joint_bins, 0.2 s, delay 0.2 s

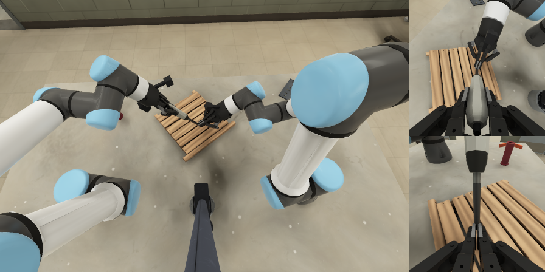R joints 14 13 142 163 40 100, 356 -21 79, -10 76 -64, 99 13 1, 2. L joints 11 -23 136 125 59 -50, 339 100 224, 8 -54 -84, -91 -38 16, 27. Camera -97 -3 844, 45 -2 -89, -5 -100 0

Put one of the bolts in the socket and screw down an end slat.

128 128 128 128 128 128 0 127 128 129 129 127 130 50
